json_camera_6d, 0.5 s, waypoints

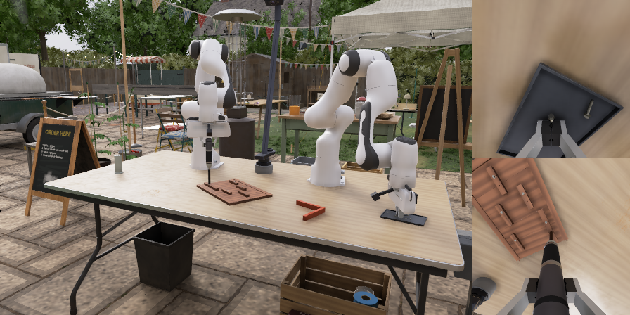R -128 -62 1674, 0 98 20, -99 2 -11, 30. L 615 211 1352, 2 98 21, 12 -21 97, 2. Camera 511, 0 -98 -21
{"right": {"position": [-0.128, -0.062, 1.674], "rotation": [0.109, 0.200, -0.974, -0.994, 0.022, -0.106], "gripper": 0.030}, "left": {"position": [0.615, 0.211, 1.352], "rotation": [-0.992, -0.008, 0.124, 0.123, -0.210, 0.970], "gripper": 0.002}}

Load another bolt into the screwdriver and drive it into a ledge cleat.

{"right": {"position": [-0.128, -0.059, 1.676], "rotation": [0.108, 0.198, -0.974, -0.994, 0.022, -0.106], "gripper": 0.000}, "left": {"position": [0.615, 0.192, 1.348], "rotation": [-0.992, -0.008, 0.124, 0.123, -0.209, 0.970], "gripper": 0.000}}
